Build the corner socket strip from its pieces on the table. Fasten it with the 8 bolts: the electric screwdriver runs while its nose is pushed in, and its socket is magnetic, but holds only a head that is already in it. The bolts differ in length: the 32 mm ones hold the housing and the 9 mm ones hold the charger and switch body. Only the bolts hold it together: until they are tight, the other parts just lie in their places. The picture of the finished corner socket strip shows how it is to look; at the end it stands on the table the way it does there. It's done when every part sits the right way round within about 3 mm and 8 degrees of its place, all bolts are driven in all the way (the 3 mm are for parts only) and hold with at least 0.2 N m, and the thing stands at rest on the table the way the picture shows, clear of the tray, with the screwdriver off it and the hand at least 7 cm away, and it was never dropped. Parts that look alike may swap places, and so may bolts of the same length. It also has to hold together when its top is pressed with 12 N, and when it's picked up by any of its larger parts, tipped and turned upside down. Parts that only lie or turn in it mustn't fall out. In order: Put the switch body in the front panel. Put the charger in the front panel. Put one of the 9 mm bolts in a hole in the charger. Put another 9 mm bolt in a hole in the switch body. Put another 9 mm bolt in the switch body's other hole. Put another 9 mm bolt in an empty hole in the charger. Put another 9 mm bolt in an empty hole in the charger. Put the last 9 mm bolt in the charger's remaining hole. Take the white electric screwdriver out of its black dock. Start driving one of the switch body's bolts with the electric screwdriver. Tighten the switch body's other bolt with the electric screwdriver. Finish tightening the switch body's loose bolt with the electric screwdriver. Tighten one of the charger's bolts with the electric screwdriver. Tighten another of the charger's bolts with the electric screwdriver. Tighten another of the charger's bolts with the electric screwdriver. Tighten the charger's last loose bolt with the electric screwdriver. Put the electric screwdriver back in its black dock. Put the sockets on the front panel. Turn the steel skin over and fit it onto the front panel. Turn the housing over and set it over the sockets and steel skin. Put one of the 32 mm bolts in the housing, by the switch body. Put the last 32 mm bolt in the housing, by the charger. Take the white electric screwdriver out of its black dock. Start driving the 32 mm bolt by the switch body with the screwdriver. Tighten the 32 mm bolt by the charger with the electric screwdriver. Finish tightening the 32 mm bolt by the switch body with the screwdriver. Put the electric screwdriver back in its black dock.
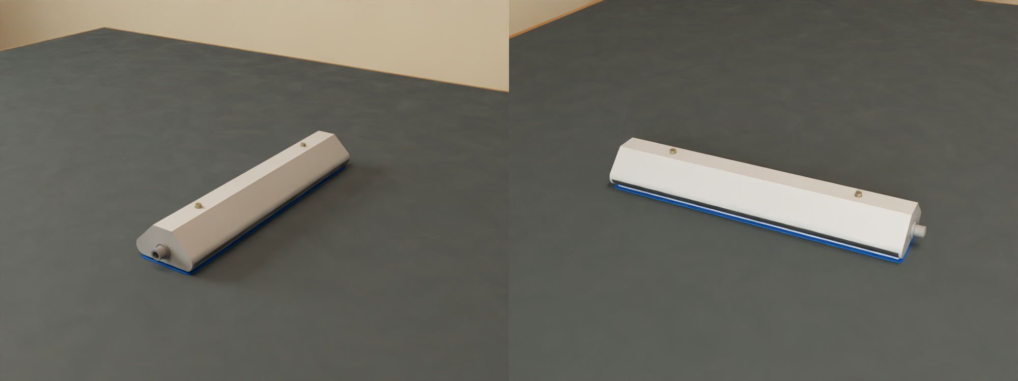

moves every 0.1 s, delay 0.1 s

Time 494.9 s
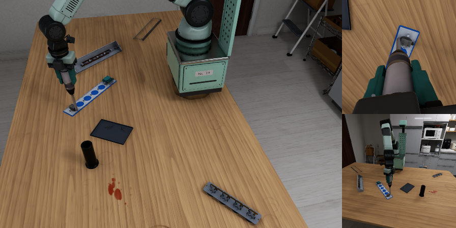C545 R400678474500600501400500506036e455569508

hold
hold
hold
hold
hold
